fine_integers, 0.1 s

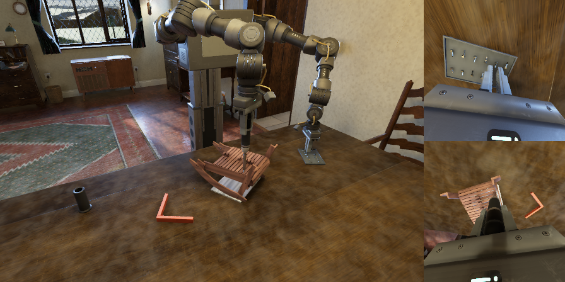R 657 -157 312, 0 0 -100, 50 -87 0, 31. L 490 331 28, 0 0 -100, -91 40 0, 10. Base. Camera 1287 -552 657, -81 34 -47, 40 92 -2
65685,-15743,31196,-30335,-8105,15,3069,48986,33077,2768,17136,-26326,-47,1015,0,0,0

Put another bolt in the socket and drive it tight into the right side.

65580,-15880,30955,-30338,-8101,9,0,48939,33091,2804,17138,-26326,-48,1015,4,2,1
